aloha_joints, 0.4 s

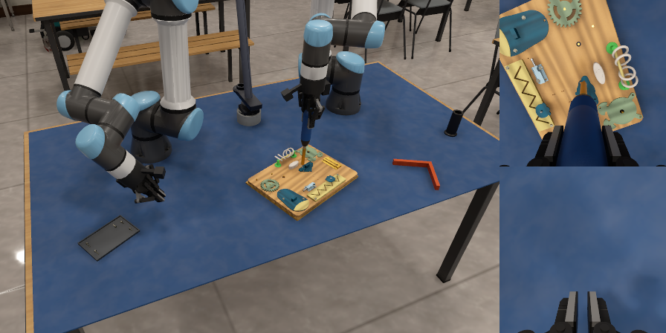R joints -46 -4 133 106 71 73, 403 -468 90, -3 50 -87, 83 -47 -30, 8. L joints 34 3 104 107 90 122, 400 30 232, 0 0 -100, -100 4 0, 32. Camera 1337 -579 925, -71 31 -63, 40 92 1
[0.592, 0.058, 1.812, 1.871, 1.569, 2.123, 0.38, -0.796, -0.070, 2.330, 1.848, 1.232, 1.282, 0.09]

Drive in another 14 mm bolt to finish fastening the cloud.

[0.592, 0.057, 1.810, 1.869, 1.569, 2.123, 0.00, -0.792, -0.094, 2.342, 2.007, 1.393, 1.532, 0.11]
